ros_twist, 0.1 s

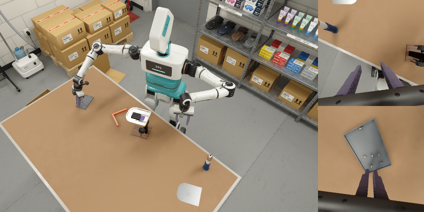R 427 -634 37, 24 -13 -96, 50 87 0, 13. L 399 287 256, 0 0 -100, 25 -97 0, 62. Base. Camera 1301 498 1615, -56 -24 -79, -39 92 0

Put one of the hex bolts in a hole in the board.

right_twist: {linear: {x: 0.001, y: 0.000, z: -0.034}, angular: {x: 0.00, y: 0.00, z: 0.03}}
right_gripper: {position: 0.006}
left_twist: {linear: {x: 0.000, y: 0.000, z: 0.000}, angular: {x: 0.00, y: 0.00, z: 0.00}}
left_gripper: {position: 0.062}
cmd_vel: {linear: {x: 0.000, y: 0.000}, angular: {z: 0.00}}
